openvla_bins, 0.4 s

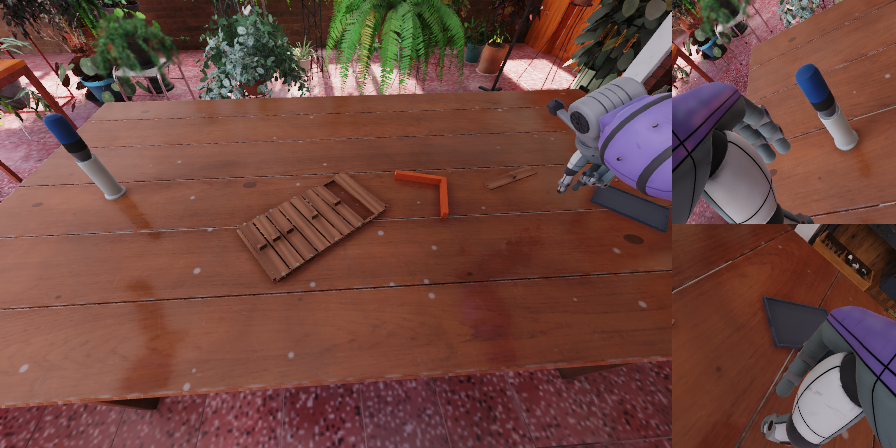R 523 -83 589, 0 64 77, 98 -15 13, 10, tips 15 29 125, 16 64 125, 6 44 74, -10 40 66. L -579 -115 395, 5 66 75, 35 70 -63, 58, tips 15 -10 124, 21 -83 125, 4 -83 125, -12 -84 122. Base. Head -5 50. Camera 476, 0 -64 -77

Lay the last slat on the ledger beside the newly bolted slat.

128 128 128 128 128 128 25 128 128 128 128 128 128 128 128 128 128 128 128 128 128 128 128 128 128 153 128 128 128 128 128 128 128 128 128 128 128 128 130 79 150 128 128
